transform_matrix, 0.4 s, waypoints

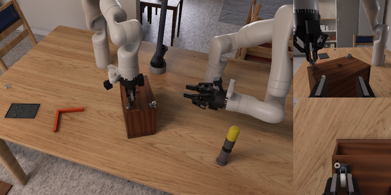R 502 28 236, 0 0 -100, -86 -51 0, 11. L 411 249 270, -8 -99 -7, -100 8 0, 40. Camera 1150 309 967, -67 -22 -71, -32 95 1
right matrix: 0.507 -0.862 -0.005 0.502 -0.862 -0.507 0.001 0.028 -0.003 0.004 -1.000 0.236; gripper: 0.011
left matrix: -0.005 -0.997 -0.082 0.411 -0.067 0.083 -0.994 0.249 0.998 0.000 -0.067 0.270; gripper: 0.040

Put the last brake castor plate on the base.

right matrix: 0.506 -0.863 -0.004 0.502 -0.863 -0.506 0.003 0.027 -0.005 0.002 -1.000 0.232; gripper: 0.006
left matrix: -0.003 -0.997 -0.082 0.411 -0.067 0.082 -0.994 0.249 0.998 0.003 -0.067 0.270
